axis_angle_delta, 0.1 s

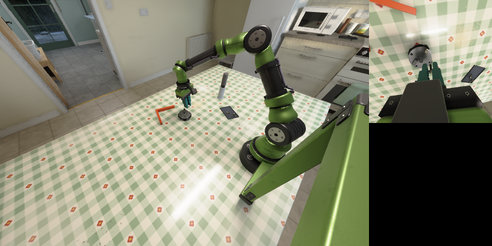R 451 30 90, -10 -14 -98, 5 -99 14, 14. Camera 38 445 547, 50 -47 -73, -69 -73 0

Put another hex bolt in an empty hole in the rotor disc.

position: 1.2 1.9 -0.2; rotation: 0.36 0.05 0.93 8.8; gripper: 0.0
